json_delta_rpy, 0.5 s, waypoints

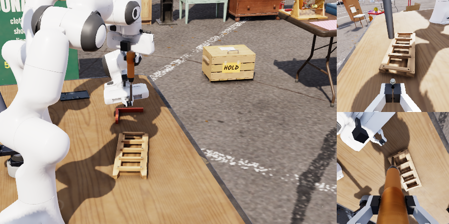R 459 182 352, 0 0 -100, 75 -66 0, 34. L 462 251 121, 0 -97 -25, -99 3 -10, 2. Camera 111 -1511 940, 26 86 -43, 96 -28 2

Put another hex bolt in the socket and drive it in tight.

{"right": {"position": {"x": -1.1, "y": 50.7, "z": -4.2}, "rotation": {"roll": 0.2, "pitch": -0.3, "yaw": 11.4}, "grip": 0.00}, "left": {"position": {"x": -7.6, "y": -9.1, "z": 3.3}, "rotation": {"roll": -6.3, "pitch": 6.1, "yaw": 1.0}, "grip": 0.01}}
